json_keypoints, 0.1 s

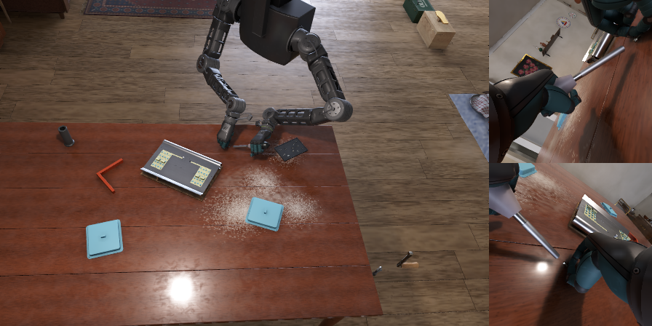R 461 140 -5, 1 0 -100, 98 21 1, 0, tips 17 41 106, 20 50 107, 7 45 63, -10 43 56. L 435 317 37, 49 49 -72, -85 8 -52, 0, tips 36 -62 103, 20 -34 72, 5 -34 71, -9 -30 65. Base. Camera 1347 881 1419, -49 -34 -80, -65 75 8
{"right": {"points": [460.5, 139.8, 115.4, 451.4, 138.1, -4.7, 470.9, 142.3, -4.5], "thumb": [17.2, 41.1, 105.9], "index": [19.5, 50.2, 107.1], "middle": [6.9, 44.7, 62.8], "ring": [-10.0, 42.9, 56.2]}, "left": {"points": [376.7, 258.5, 123.7, 426.9, 317.7, 31.6, 443.9, 316.1, 42.1], "thumb": [36.1, -61.7, 103.3], "index": [19.6, -34.4, 72.4], "middle": [5.5, -33.7, 71.2], "ring": [-8.9, -30.4, 65.4]}, "base": [0.0, 0.0, 0.000]}

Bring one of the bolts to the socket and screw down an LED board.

{"right": {"points": [462.0, 135.6, 112.5, 452.5, 133.5, -7.6, 472.1, 137.7, -7.5], "thumb": [21.2, 61.8, 90.9], "index": [23.7, 32.1, 92.6], "ring": [-10.0, 42.9, 56.1]}, "left": {"points": [383.6, 262.0, 118.0, 438.0, 316.8, 25.6, 454.8, 314.1, 36.0], "thumb": [34.8, -64.3, 101.9], "index": [21.4, -43.5, 56.4], "middle": [5.6, -44.8, 55.8], "ring": [-10.0, -43.3, 54.3]}}
